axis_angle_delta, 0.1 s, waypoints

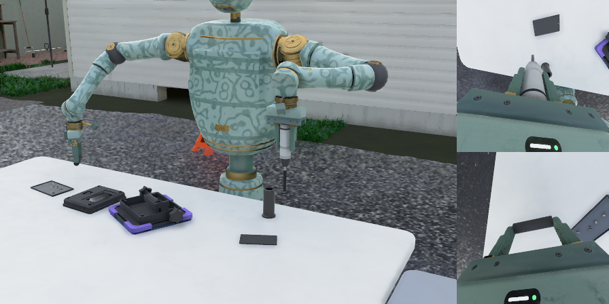R 260 -634 79, 0 -1 -100, 81 58 0, 79. L 349 342 285, 0 0 -100, 0 -100 0, 34. Base. Camera 1796 974 742, -83 -48 -29, -50 87 -1

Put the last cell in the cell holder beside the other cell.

right position: 3.5 10.9 1.4; rotation: 0.06 0.03 1.00 5.1; gripper: 6.5
left position: 0.0 0.0 0.1; rotation: -0.50 0.87 0.00 0.4; gripper: 0.0
base: 0.0 0.0 0.0
